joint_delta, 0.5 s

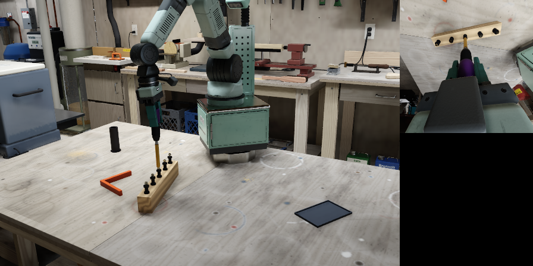R joints 42 23 -13 116 15 45 49, 262 -342 260, 5 10 -99, -91 42 0, 35. Camera 1541 -449 627, -93 19 -31, 21 98 -3

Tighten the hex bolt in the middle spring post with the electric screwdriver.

R500506502502503492498465
